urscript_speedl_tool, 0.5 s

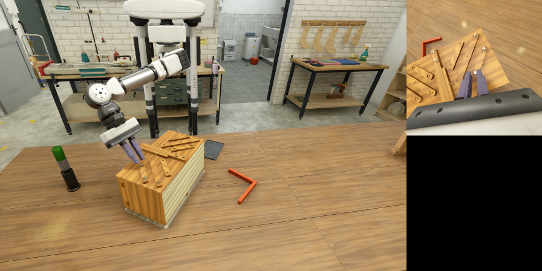R -201 418 513, 49 82 -29, -59 6 -81, 12. Base. Camera 1380, 1 54 84, 100 -2 0

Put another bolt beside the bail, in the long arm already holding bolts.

speedl(in_tool([0.074, -0.135, -0.087, -0.01, -0.05, -0.02]), a=5)
rq_move(220)
set_base([0.000, 0.000, 0.000])
